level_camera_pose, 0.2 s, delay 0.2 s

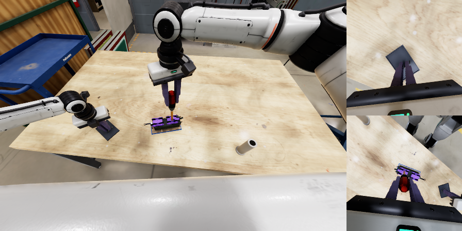R -7 355 310, 1 100 0, -92 1 -39, 30. L -362 560 293, -6 99 12, 90 0 44, 8. Base. Head -2 56. Camera 585, 0 83 56, 100 0 0
R498589328501600500408501461030 L410640323494599512590500544008 B500500500 E500500

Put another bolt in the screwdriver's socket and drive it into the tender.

R498588328501600500408501461020 L409642323494599512590500544009
